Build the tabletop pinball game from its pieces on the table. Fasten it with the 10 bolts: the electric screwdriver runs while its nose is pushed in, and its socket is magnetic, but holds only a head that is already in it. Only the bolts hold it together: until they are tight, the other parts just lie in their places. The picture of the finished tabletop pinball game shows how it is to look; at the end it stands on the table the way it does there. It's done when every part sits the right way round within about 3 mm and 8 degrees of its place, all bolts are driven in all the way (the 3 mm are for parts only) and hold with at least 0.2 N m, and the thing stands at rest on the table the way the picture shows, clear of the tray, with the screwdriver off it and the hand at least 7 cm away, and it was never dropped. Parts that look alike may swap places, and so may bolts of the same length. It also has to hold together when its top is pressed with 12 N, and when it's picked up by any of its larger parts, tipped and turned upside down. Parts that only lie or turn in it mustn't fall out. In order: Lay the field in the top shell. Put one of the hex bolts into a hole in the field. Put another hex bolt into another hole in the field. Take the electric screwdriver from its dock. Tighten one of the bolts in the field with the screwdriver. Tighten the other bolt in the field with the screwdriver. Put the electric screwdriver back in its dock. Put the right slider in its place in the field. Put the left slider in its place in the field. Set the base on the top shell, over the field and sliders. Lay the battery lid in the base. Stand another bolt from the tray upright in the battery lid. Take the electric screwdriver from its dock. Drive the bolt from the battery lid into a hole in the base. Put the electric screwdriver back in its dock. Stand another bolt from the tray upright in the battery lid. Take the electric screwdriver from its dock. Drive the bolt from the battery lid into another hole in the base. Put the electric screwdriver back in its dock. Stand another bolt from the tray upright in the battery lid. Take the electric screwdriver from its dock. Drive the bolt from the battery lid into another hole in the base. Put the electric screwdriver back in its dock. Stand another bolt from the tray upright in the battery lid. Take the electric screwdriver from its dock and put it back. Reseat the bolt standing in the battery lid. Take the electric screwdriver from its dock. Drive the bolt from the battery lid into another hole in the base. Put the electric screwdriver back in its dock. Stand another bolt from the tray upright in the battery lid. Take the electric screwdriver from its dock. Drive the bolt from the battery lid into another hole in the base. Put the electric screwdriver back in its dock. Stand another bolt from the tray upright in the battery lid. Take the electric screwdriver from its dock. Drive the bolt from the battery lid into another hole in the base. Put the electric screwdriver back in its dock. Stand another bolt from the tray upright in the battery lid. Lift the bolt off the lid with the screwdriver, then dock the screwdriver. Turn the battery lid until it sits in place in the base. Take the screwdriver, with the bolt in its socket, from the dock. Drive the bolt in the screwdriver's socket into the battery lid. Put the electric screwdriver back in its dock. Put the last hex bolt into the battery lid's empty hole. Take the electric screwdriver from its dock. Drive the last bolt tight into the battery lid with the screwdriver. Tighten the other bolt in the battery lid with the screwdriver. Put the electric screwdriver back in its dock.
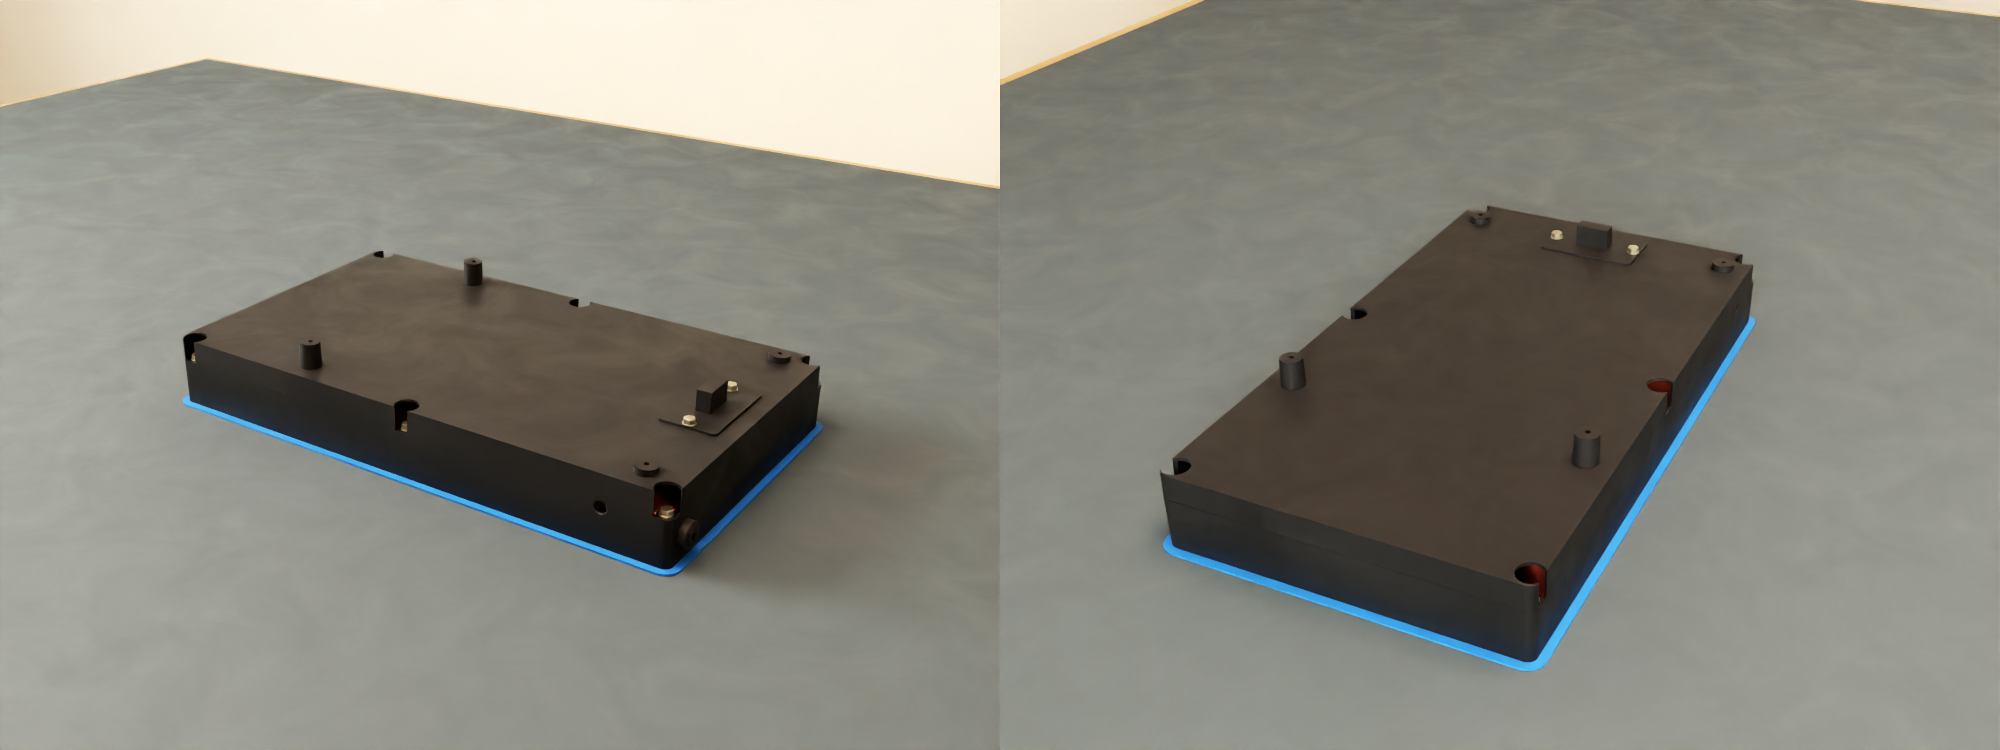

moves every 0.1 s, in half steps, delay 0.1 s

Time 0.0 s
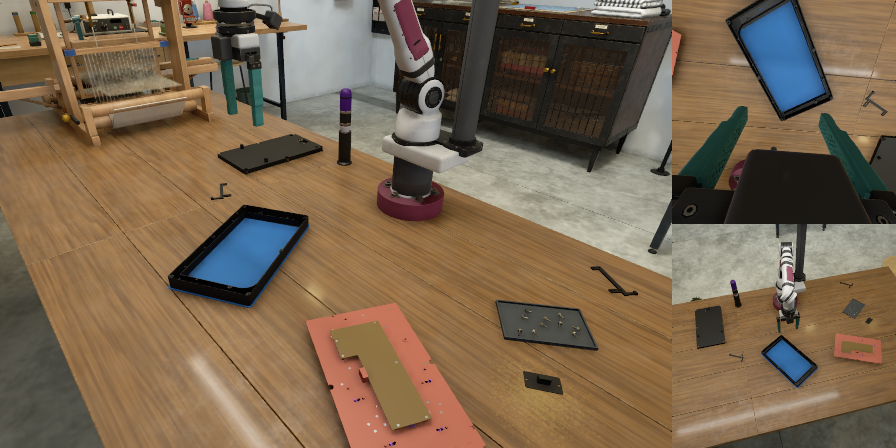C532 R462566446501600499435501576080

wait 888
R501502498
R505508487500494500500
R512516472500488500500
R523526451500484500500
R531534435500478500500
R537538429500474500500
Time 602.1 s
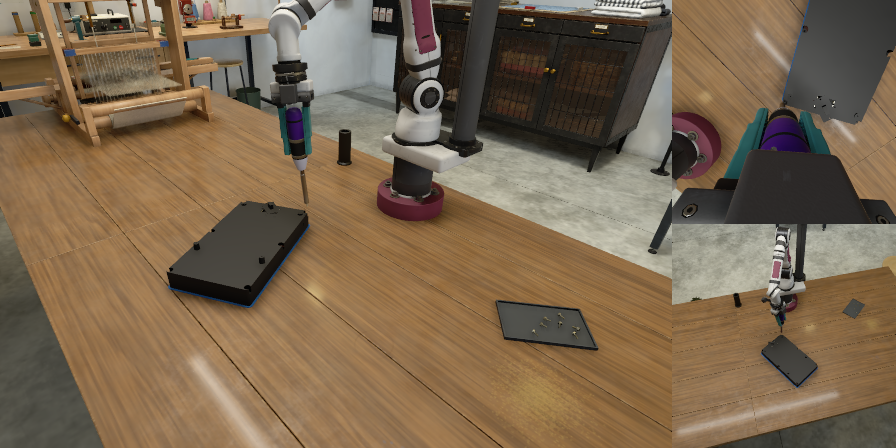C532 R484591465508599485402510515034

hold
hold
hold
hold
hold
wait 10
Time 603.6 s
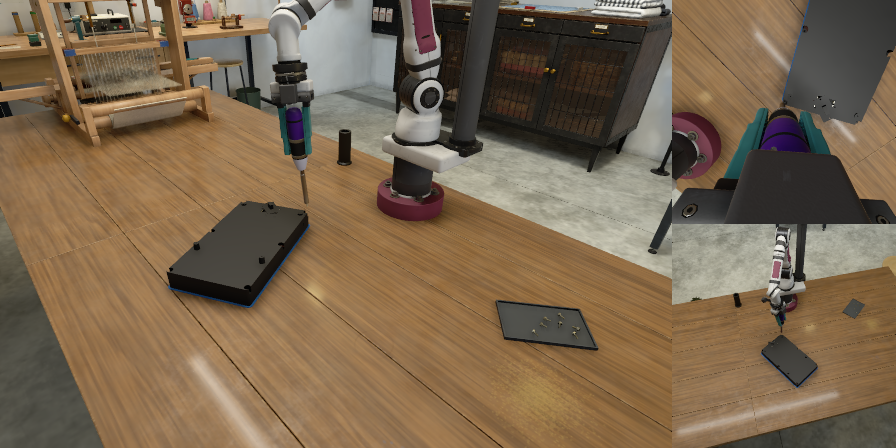C532 R484591465508599485402510515034

hold
hold
hold
hold
hold
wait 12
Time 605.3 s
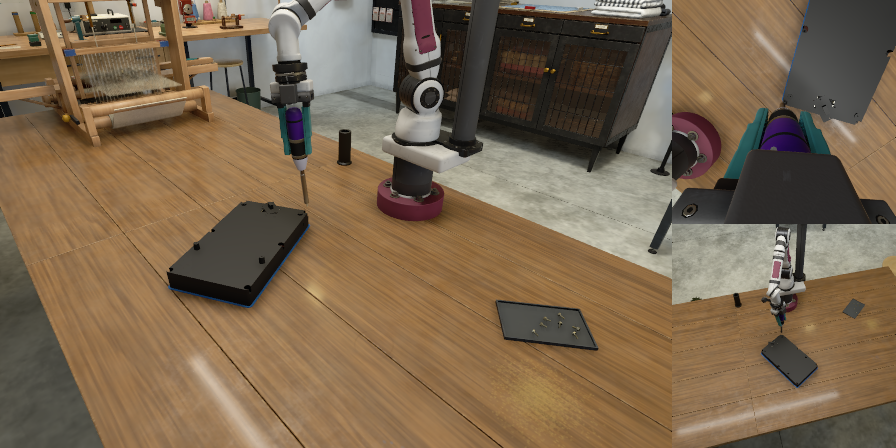C532 R484591465508599485402510515034

hold
hold
hold
hold
hold
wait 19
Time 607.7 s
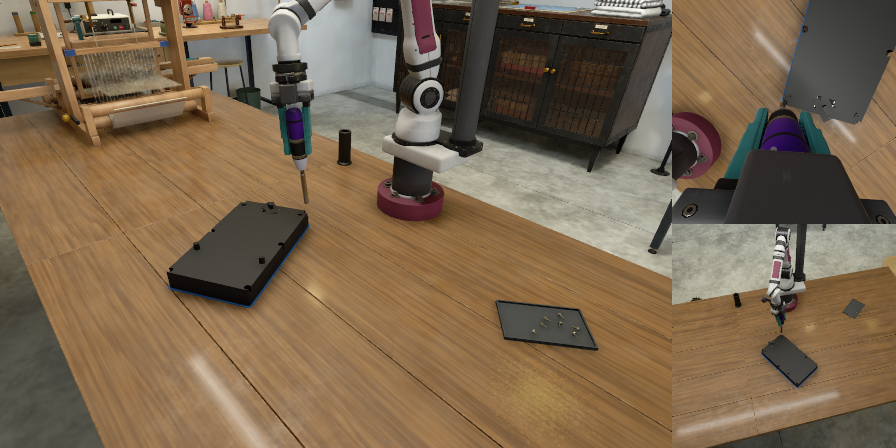C532 R484591465508599485402510515034

hold
hold
hold
hold
hold
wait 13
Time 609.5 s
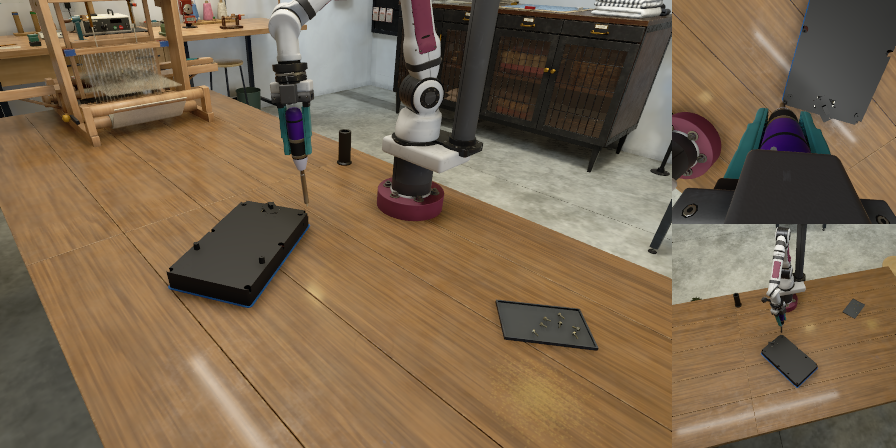C532 R484591465508599485402510515034

hold
hold
hold
hold
hold
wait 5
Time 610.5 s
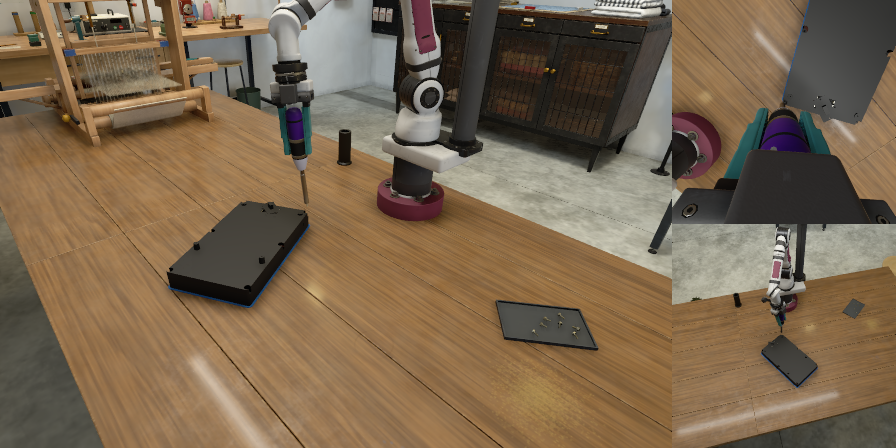C532 R484591465508599485402510515034

R498500499
R496510500
R493520501
R497520501
R504516502
R504512502
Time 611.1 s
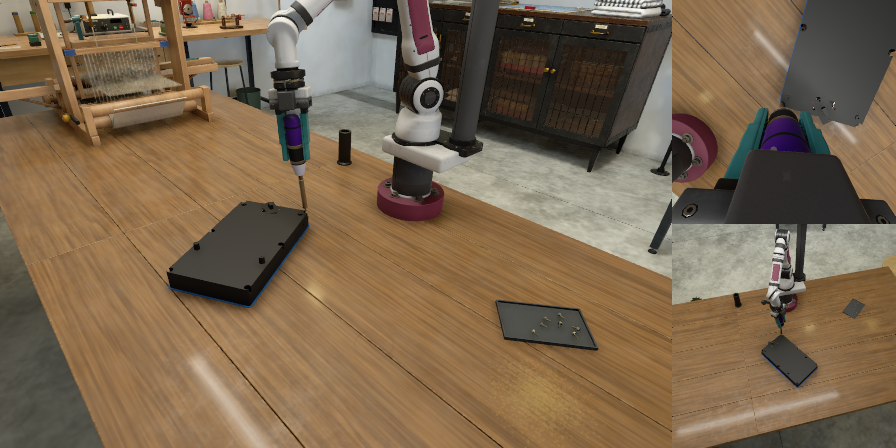C532 R483595465508598485402510515034

R499508502
hold
R498500499
R496500498
R496498498
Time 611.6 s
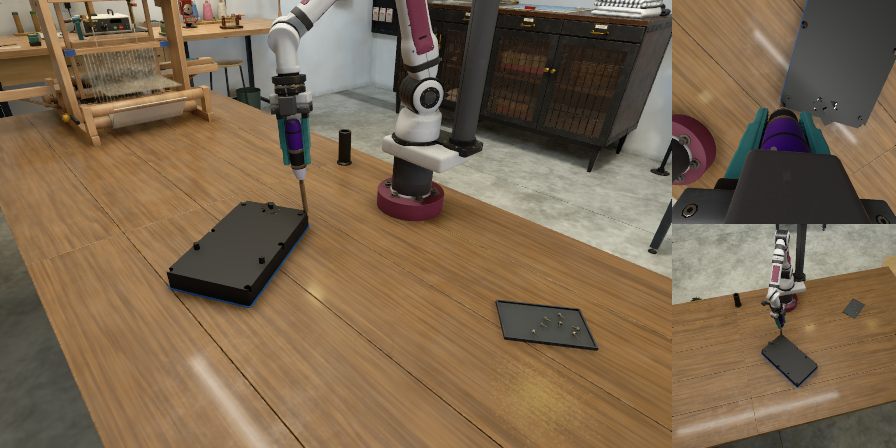C532 R483597466508599485402510515034

R495498497
hold
R501498503497500505500
R506498505495500511500
R509498505496500512500
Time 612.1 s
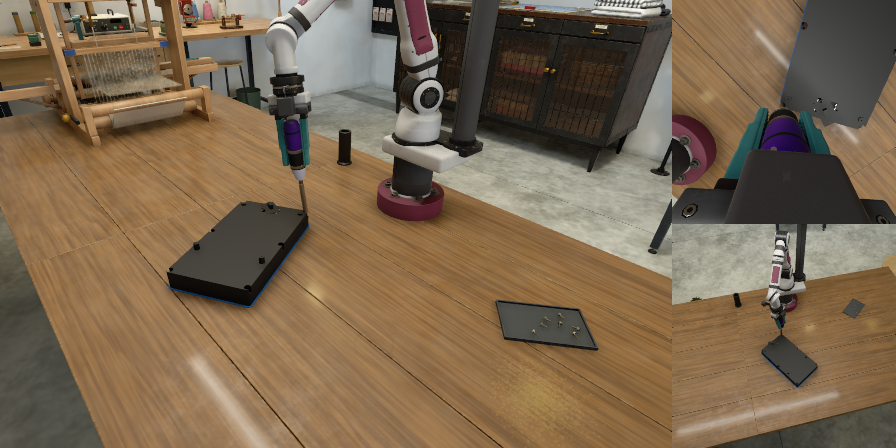C532 R483597465508598484402511515034

R510496503496500512500
R509496505496498512500
R509498505495498509500
R505498503497500505500
hold
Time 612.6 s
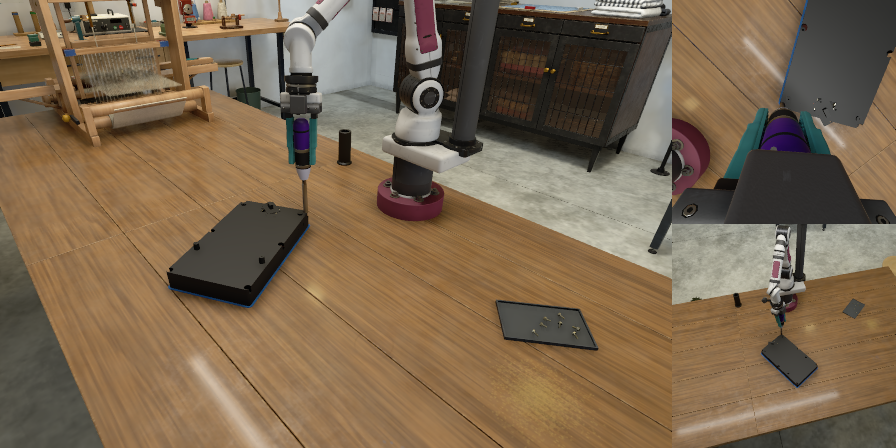C532 R486598467499598480401502514034

hold
hold
R500498500499500502500
hold
hold
R502502501
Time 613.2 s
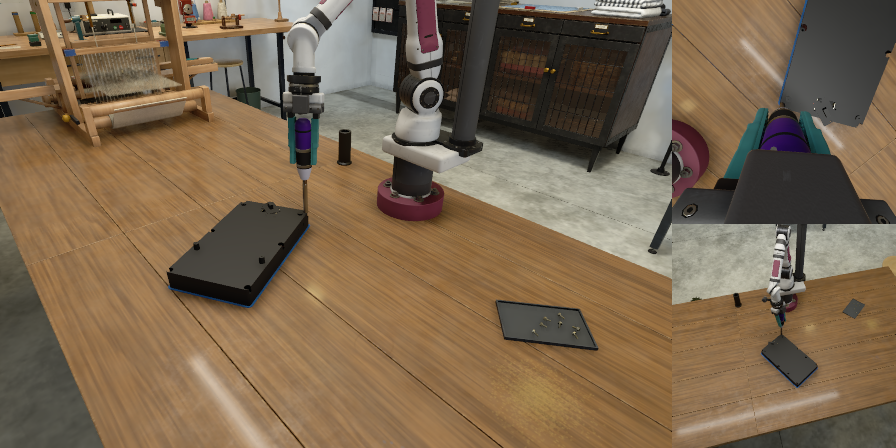C532 R486598467498598480401501514034

R504506502
R504510502
R502510501
hold
R503502499
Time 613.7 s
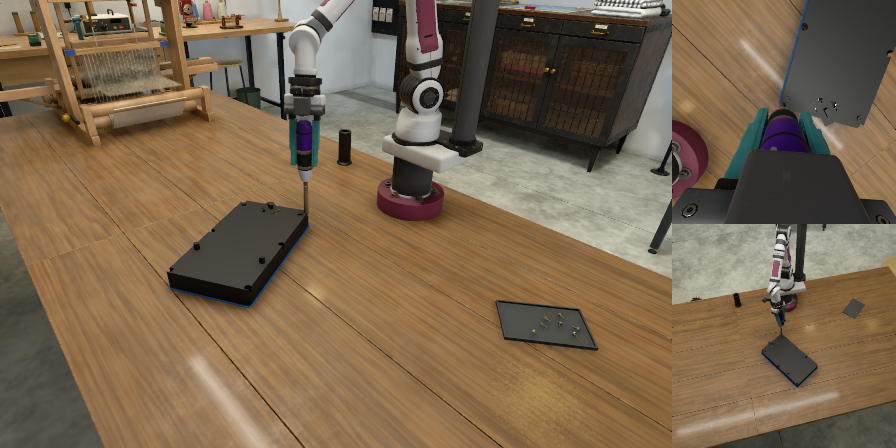C532 R487599467498598479401501514034

R502504501
R502506501
R501506503
R501506503
R499506502
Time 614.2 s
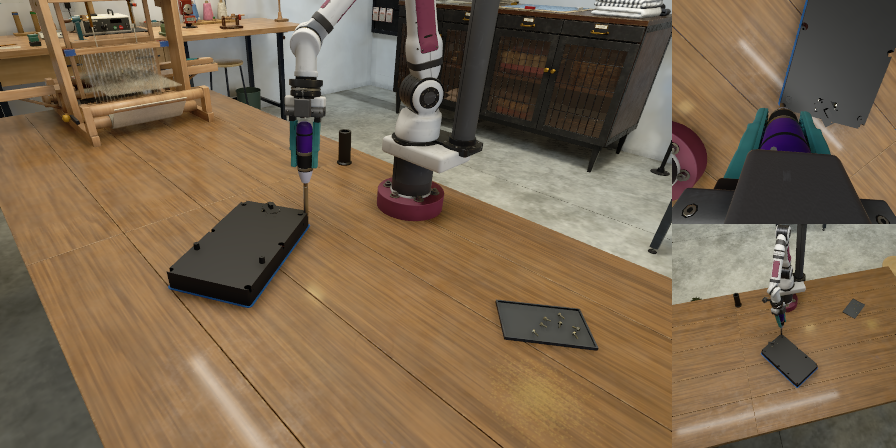C532 R487600467497598479401500514034

R498506499
R500508500
R501508498
hold
R503506499
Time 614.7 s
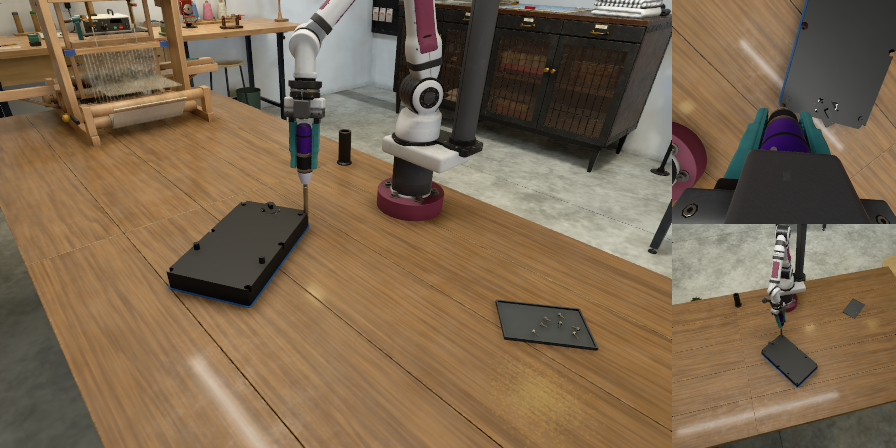C532 R486600467498598479401501515034

hold
R504506502
R501508503
hold
R499506502
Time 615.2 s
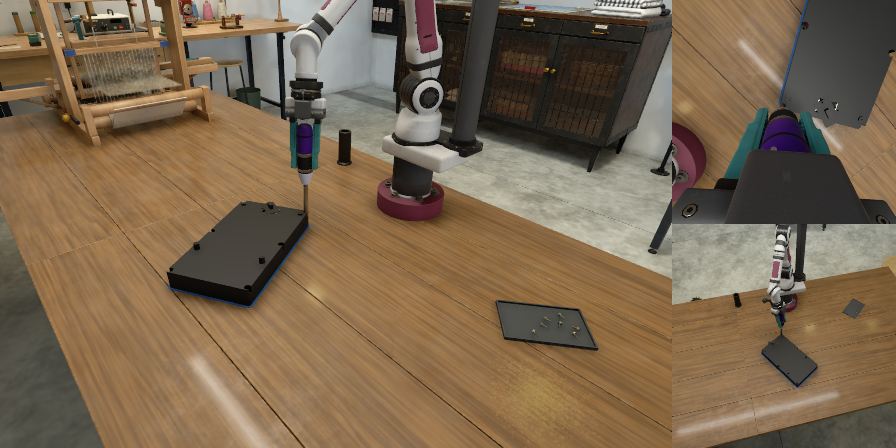C532 R487600467497598479401500514034

hold
R500508500
R501508498
hold
R502508501
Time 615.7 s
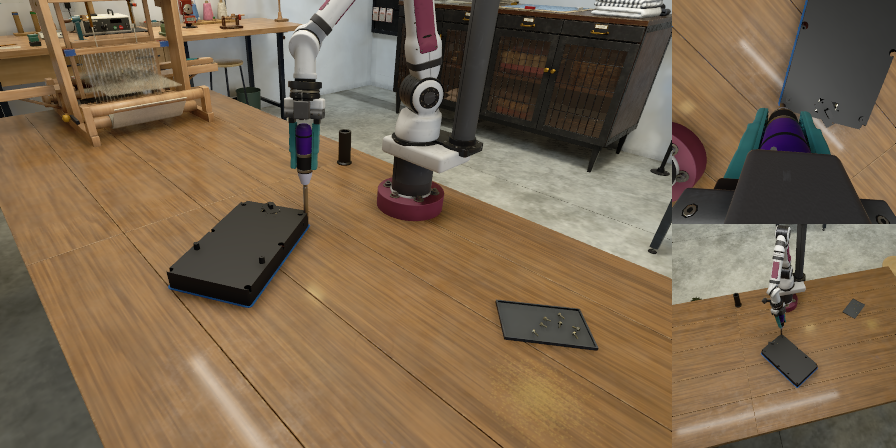C532 R486601467498598479401501514034

hold
hold
hold
hold
R502508501
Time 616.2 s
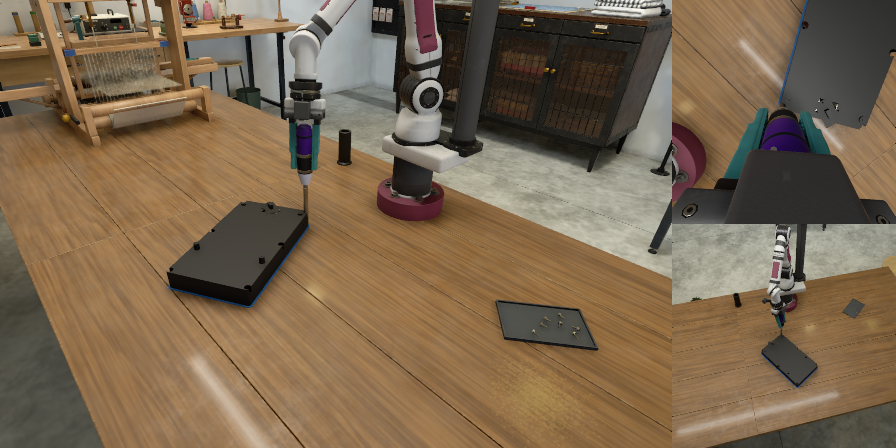C532 R487601467498598479401501514034

hold
hold
R500508500
hold
R502508501
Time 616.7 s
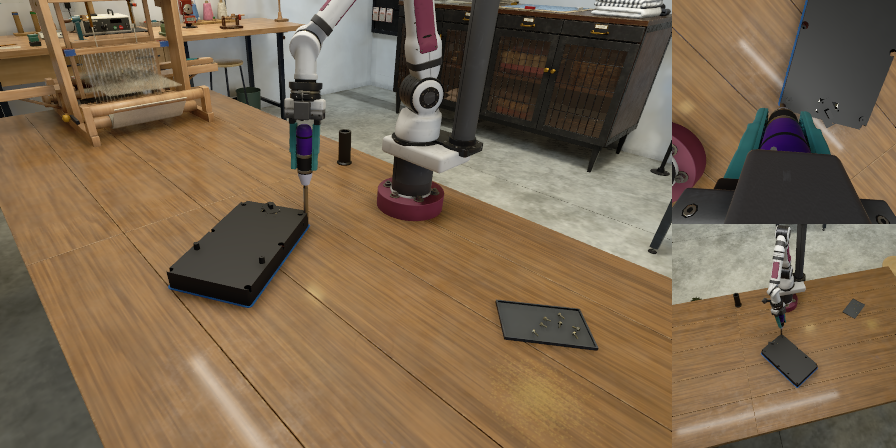C532 R487601467498598479401501514034

hold
R502510501
hold
R502508501
hold
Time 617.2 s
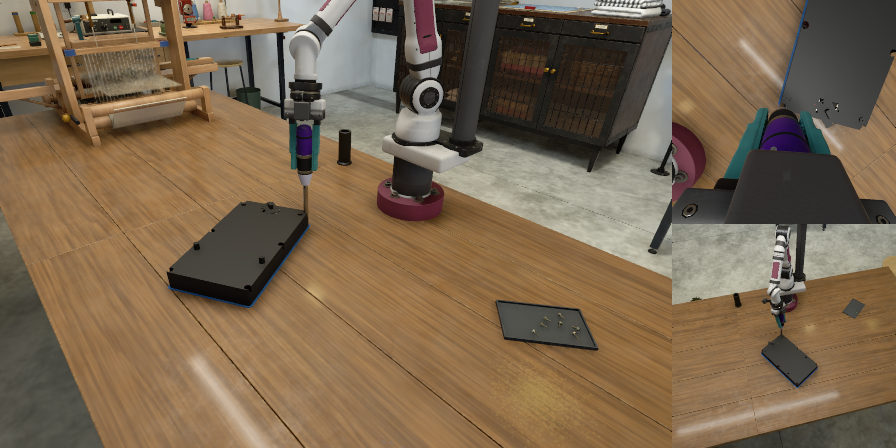C532 R487601467498598479401501514034

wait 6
R505508503499500502500
R509508505497500505500
hold
R502502501
R502484501
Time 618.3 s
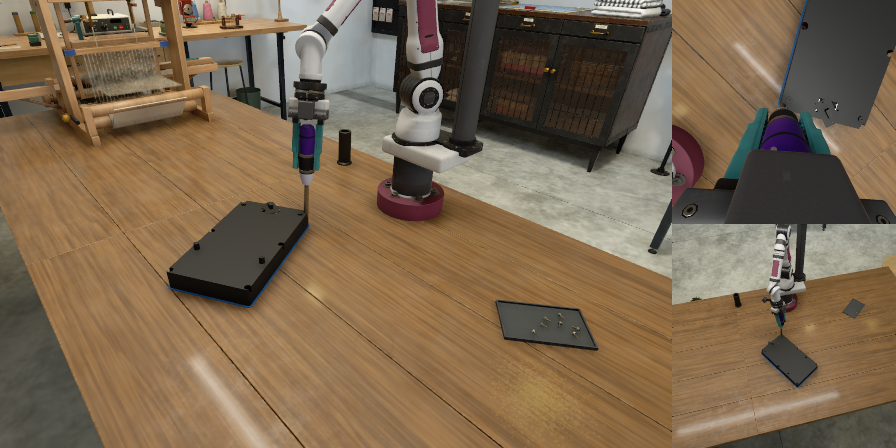C532 R487601467495597477401498515034

R501470503
R501478503
R500492500
hold
hold
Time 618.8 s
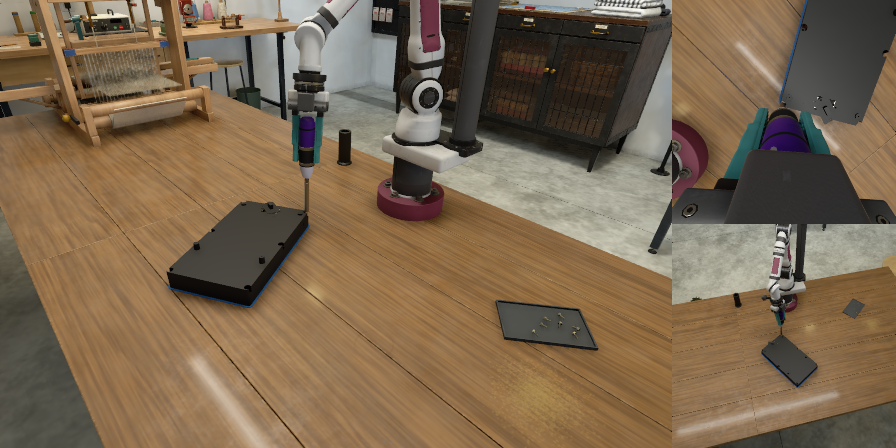C532 R488597468495597478401498514034

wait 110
R500496500
R495484502502502496500
R490470506503508495500
R485468533502528496500
R482474565501548498500
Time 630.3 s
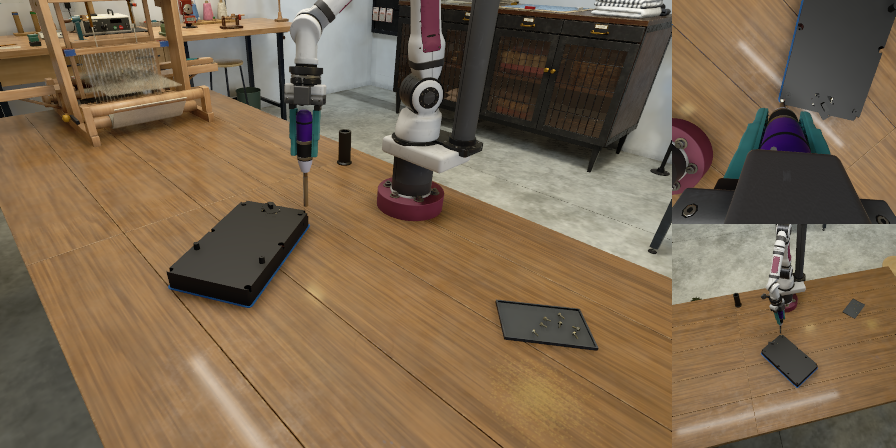C532 R486593469496598479402500520034

R482478583501560498500
R485478591503568499500
R488480597503570499500
R491480601503568499500
R499478603503568499500
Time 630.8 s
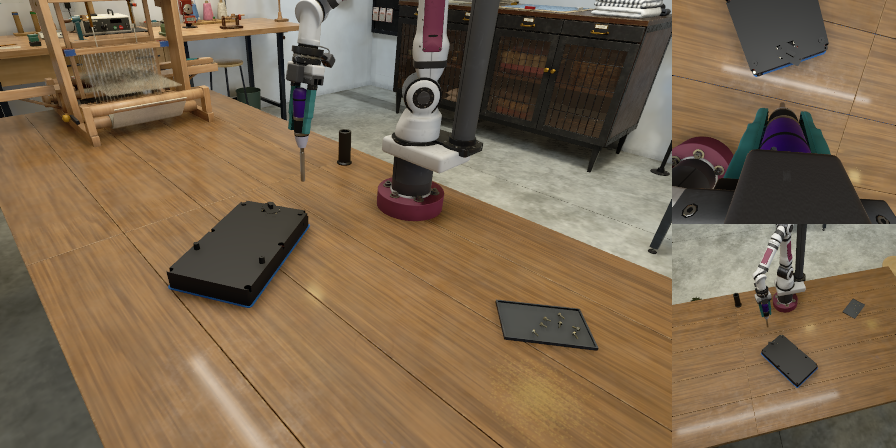C532 R483587493486598484430502571034

R508476603503570499500
R515476602503570499500
R519478604504570497500
R525480605504568497500
R531480606503568499500
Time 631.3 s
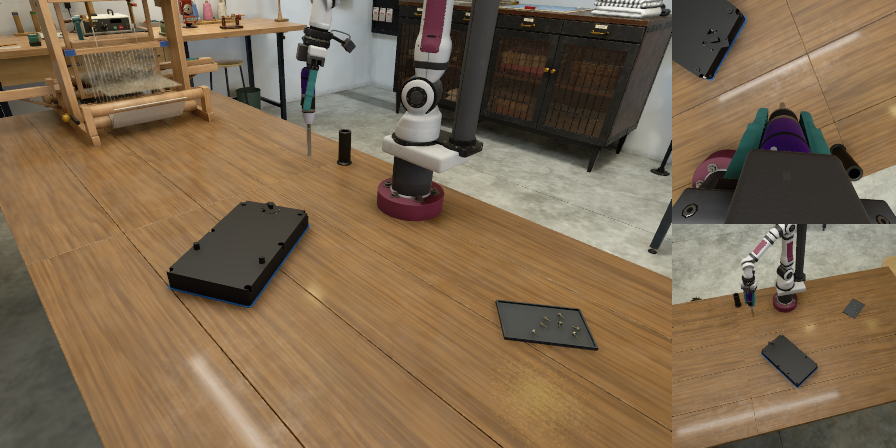C532 R486581522480598495487502599034

R537480602503568499500
R542480602504568497500
R545480600504568497500
R552480596503570499500
R555478594503570499500
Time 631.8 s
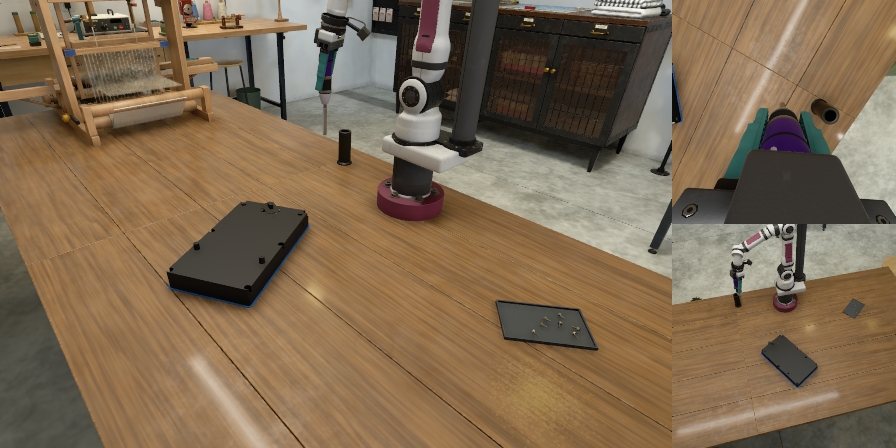C532 R498576549481598508549502587034

R557478590502566496500
R553494577502558496500
R546514560503546499500
R528536532503526499500
R511554510501510498500
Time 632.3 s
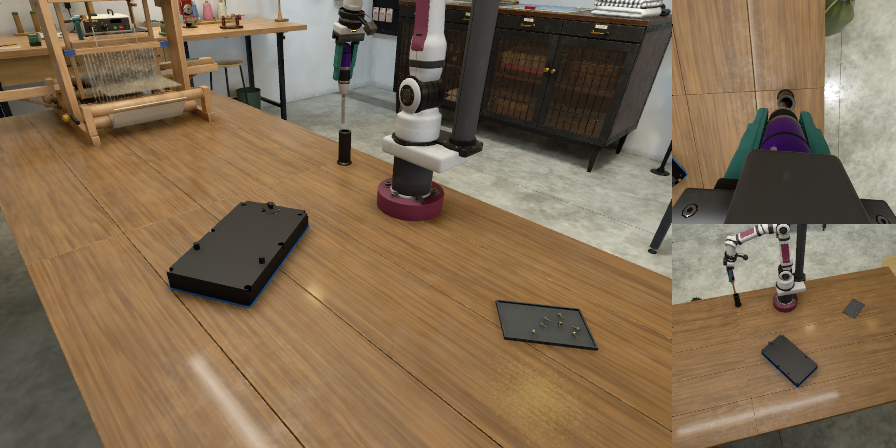C532 R512575568488598516586502552034

R503568499
R502574496
R502574496
R501566498
R501552498
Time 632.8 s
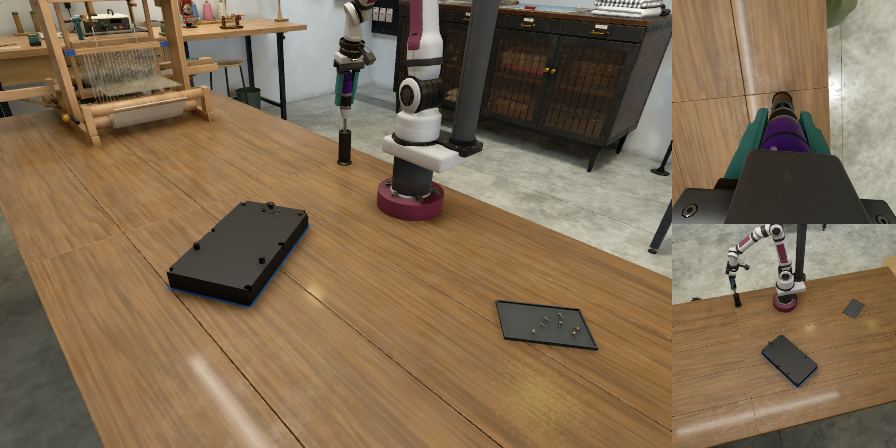C532 R513594568489598517587501550034

R499538497
R499520497
R500506500
hold
hold
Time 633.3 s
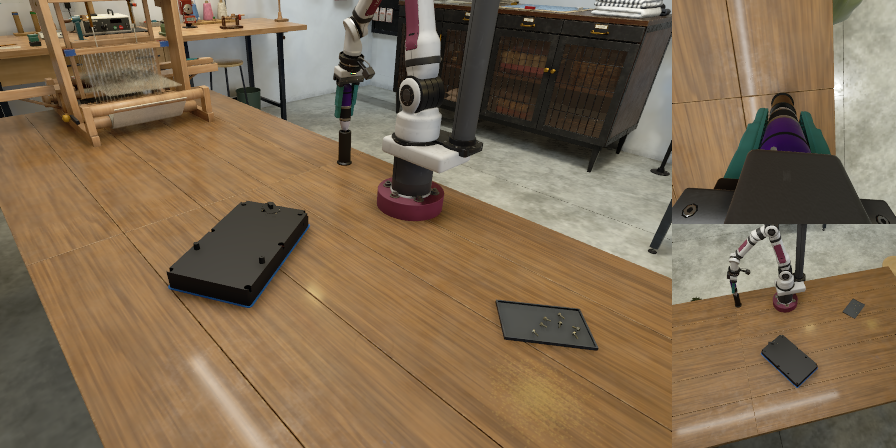C532 R513602568489598517587501550034

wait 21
R500504500
R499512502
R500514500
R500512500
R500508500
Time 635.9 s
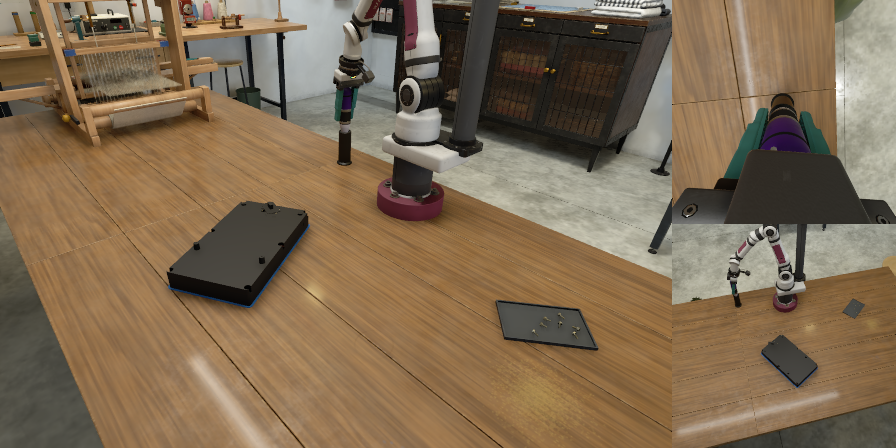C532 R513604568489598517587501550034

hold
hold
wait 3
R499500502502500501518
hold
hold
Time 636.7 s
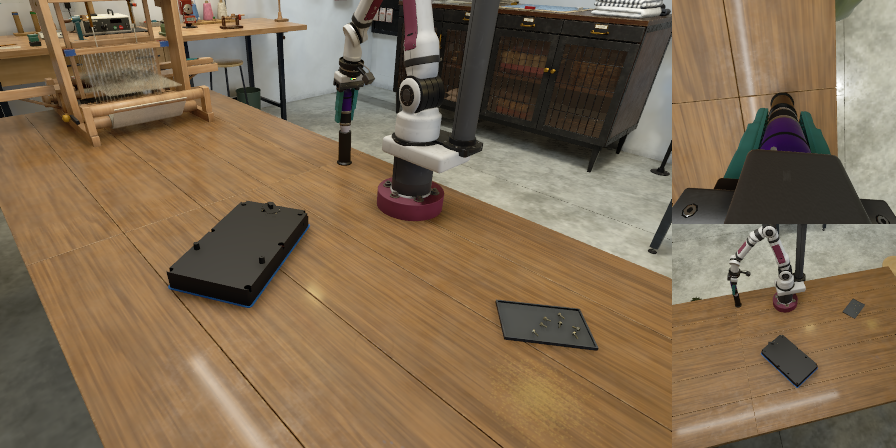C532 R513605568489598517587501550039

hold
hold
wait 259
R501498498
R505486494
R511472483
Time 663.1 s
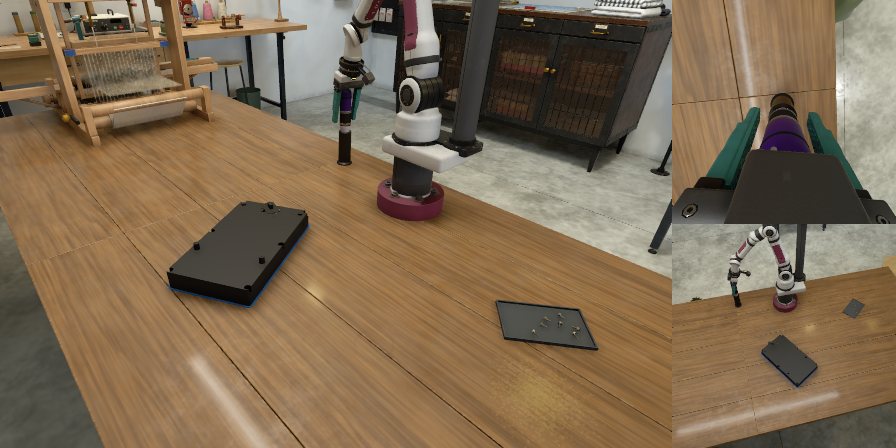C532 R513605568489598517587501550052

R522454466
R526442448500498500460
R519446433498494499460
R495458430496488498460
R455470448496482498464
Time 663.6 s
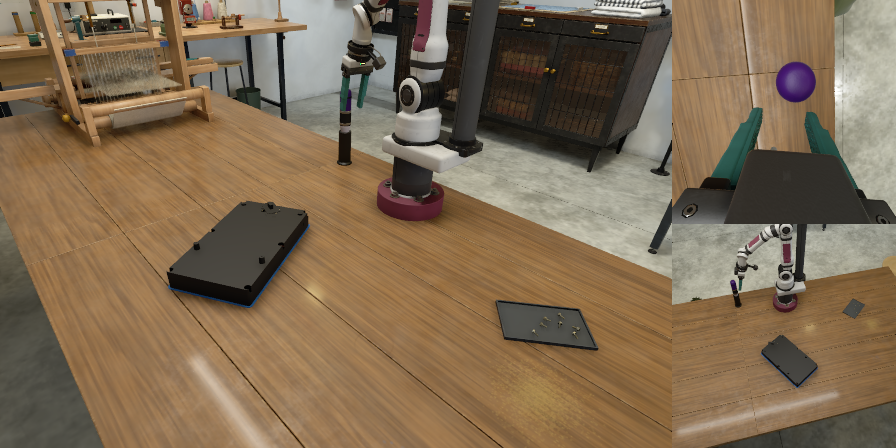C532 R518592555488598517585501552040

R420480468496480498500
R402486486498482499500
R397490499497482501500
R398498506496482503500
R400508511498482504500
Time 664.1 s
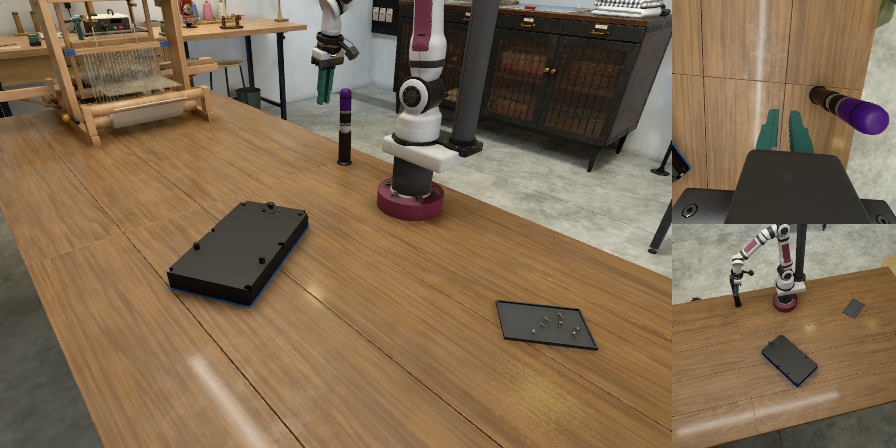C532 R495587550488598514575500566011

R401524519499480502500
R405536510499476502500
R419540474501468503500
R434538441500462504500
R445538423498460504500
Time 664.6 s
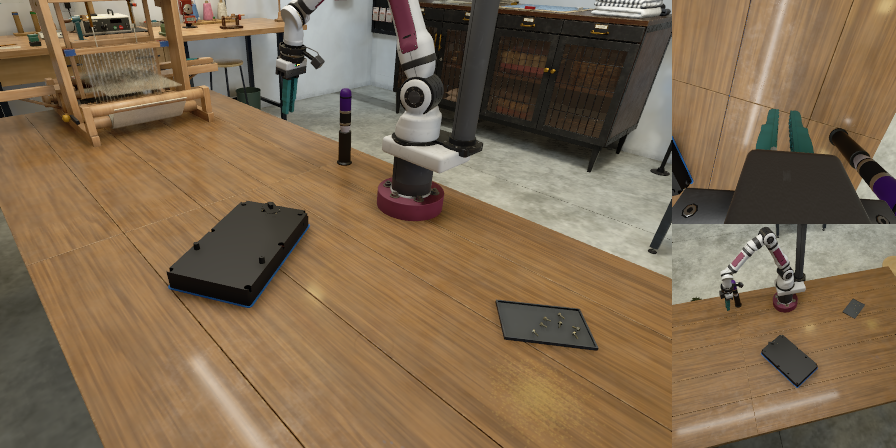C532 R471595549486598510558499582011

R451540416499460502500
R447538414499460502500
R446534412497460501500
R452530410497462501500
R459526409497462501500
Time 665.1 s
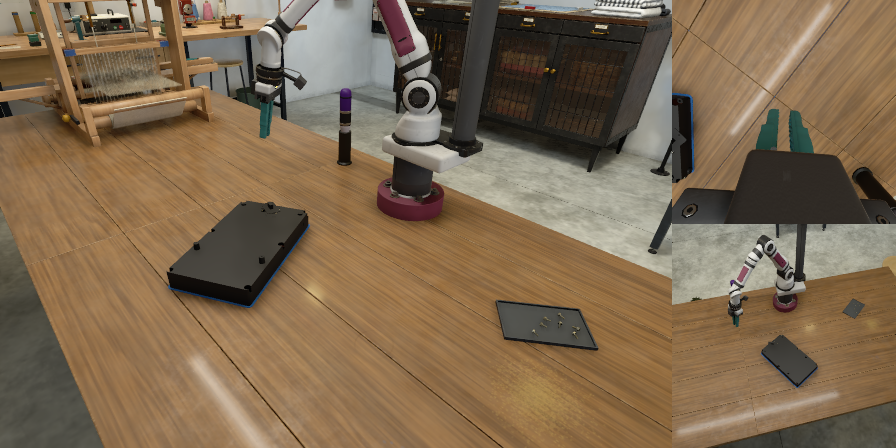C532 R457605526484599504525500597011

R471522404498462499500
R481518401498466499500
R489516395497468501500
R494512393497468501500
R502508395498468499500
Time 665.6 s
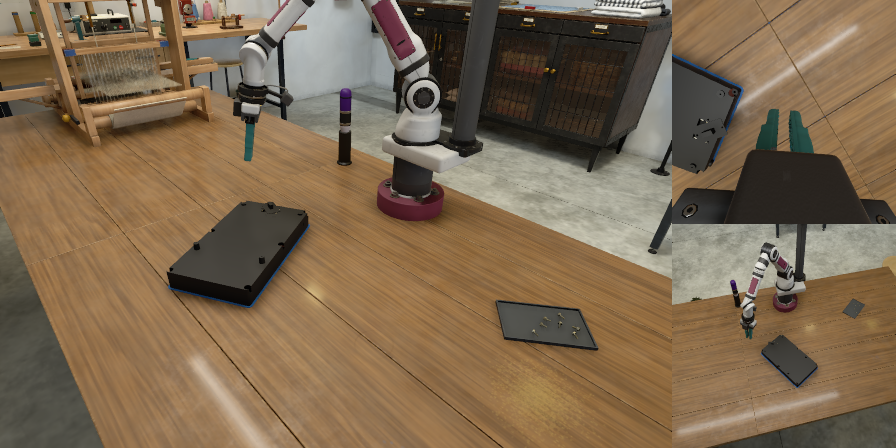C532 R450610500484599500493499600011

R507508394496468498500
R515508393496468498500
R518508395498468499500
R520510396498470499500
R524512396496470498500
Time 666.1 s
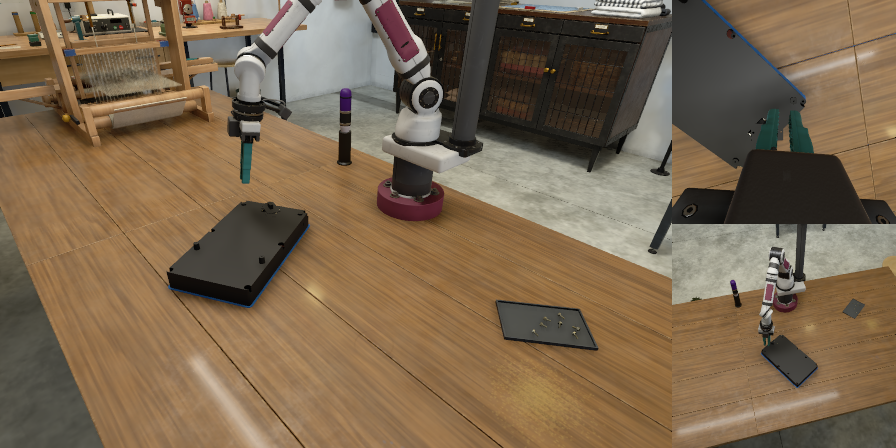C532 R453612472486599496464499593011

R531512399496468498500
R537512402498468499500
R542510405498470499500
R547508407496470498500
R555508411496470498500
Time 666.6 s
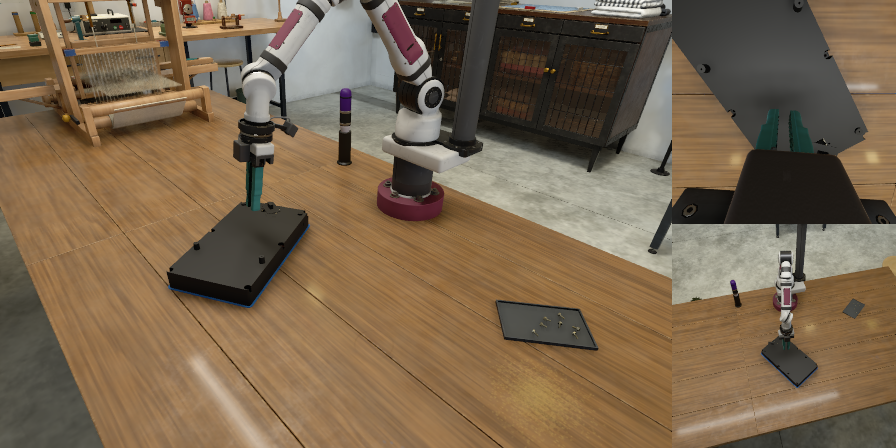C532 R462614445489599492440499580011

R558508413499470497500
R560508414499470497500
R562508415498470499500
R567510418498470499500
R571512422499470497500
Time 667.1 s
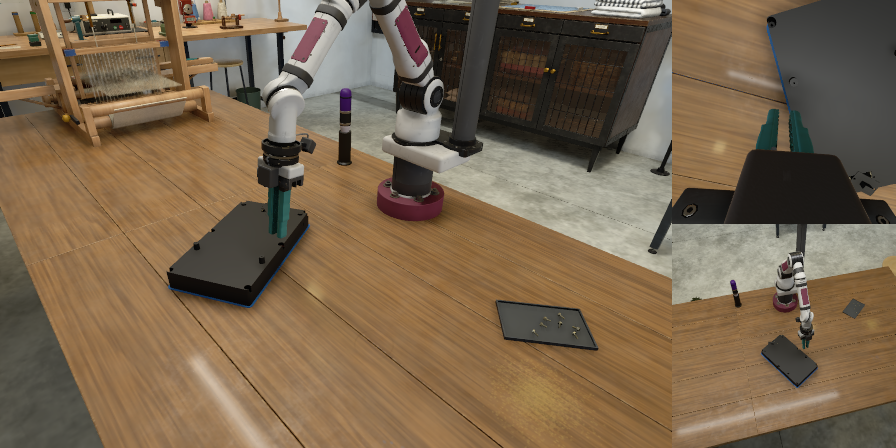C532 R478616422492599490420499561011

R576514427499468497500
R579512430499470497500
R584512433499470497500
R587512439499470497500
R587510444499470497500
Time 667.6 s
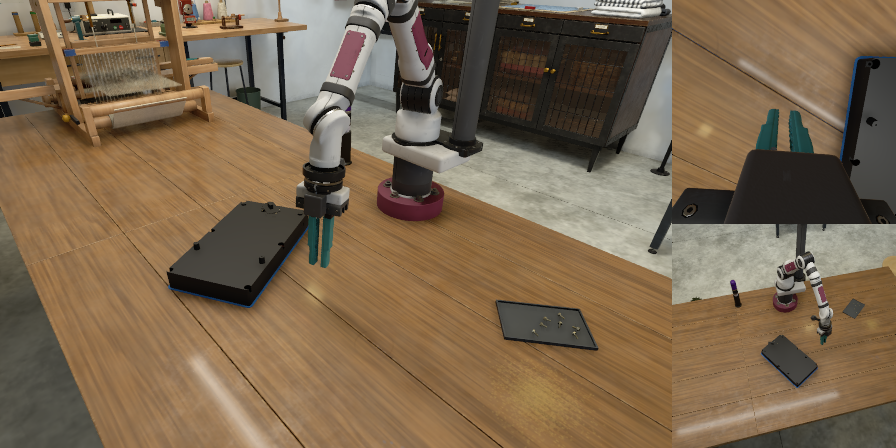C532 R498620403496599490407500536011

R588508446499470497500
R593508451499470497500
R595506454499470497500
R599508456499470497500
R601510460499470497500
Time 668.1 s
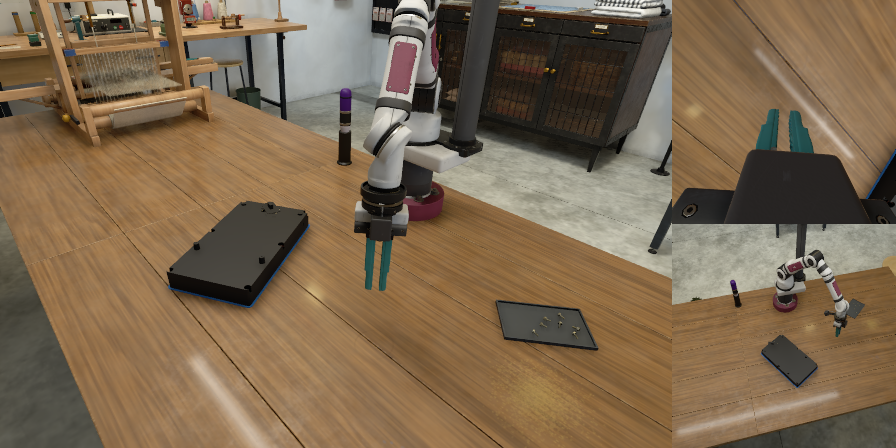C532 R523622389499600490400500509011

R604512468499470497500
R606514473499470497500
R604512477501470498500
R604508481501470498500
R605506489499472497500
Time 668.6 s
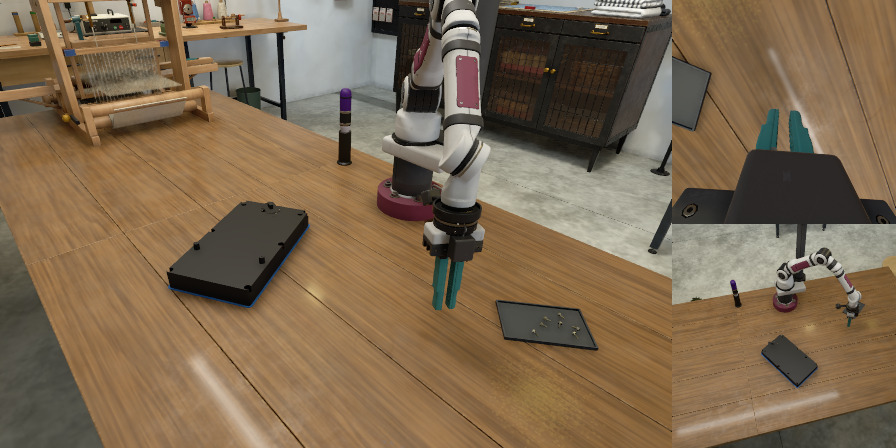C532 R550625381502600491402500482011

R606508496499470497500
R606514498501470498500
R604516499501472498500
R597518507501472498500
R582522511501476498500
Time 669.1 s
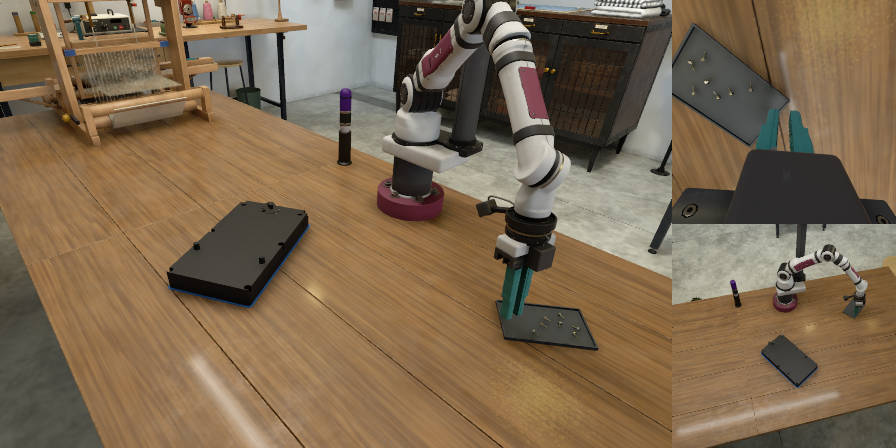C532 R578627380504600493410500456011

R549530509499486497500
R522532505499494497500
R508520502
hold
hold
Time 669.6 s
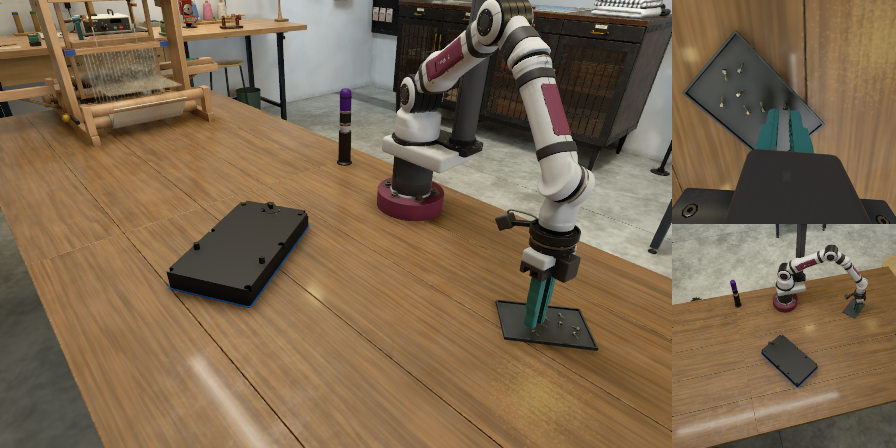C532 R588634381505600493414501448011

hold
hold
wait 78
R500504500
R497514501500498500500
R496520500500496500500
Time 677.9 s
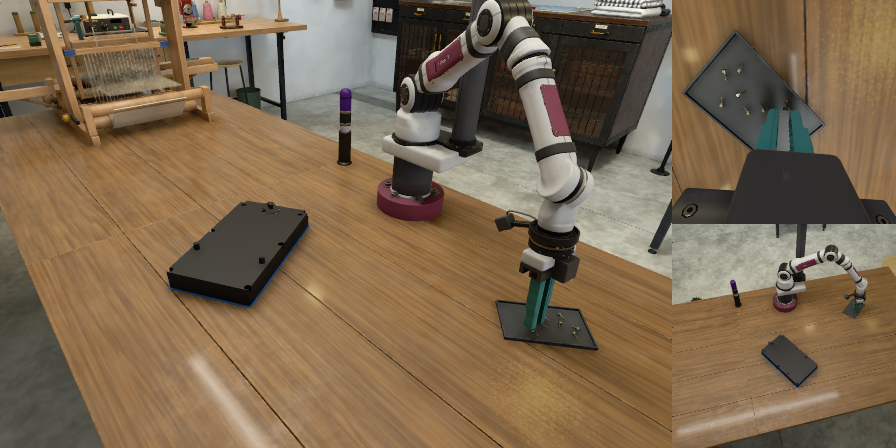C532 R588634381505600493415501448011

R496520498
R499514497
hold
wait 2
R500502500500500500489
hold
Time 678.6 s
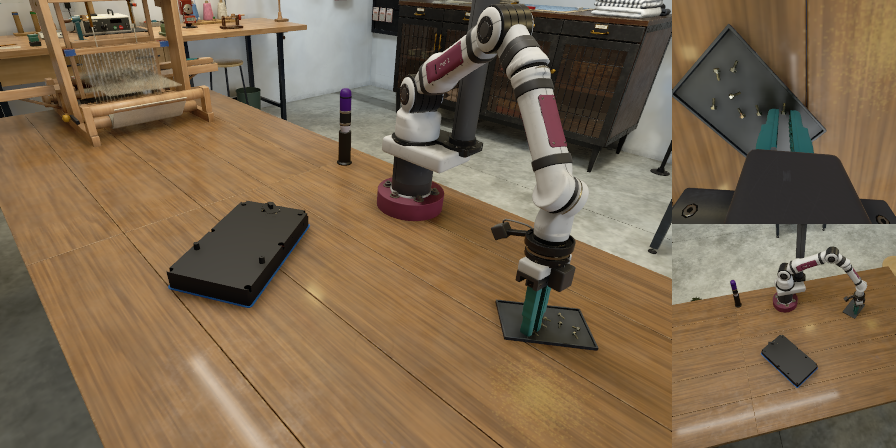C532 R587638381505600493415501447011

hold
hold
hold
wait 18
R500496500
R497480501
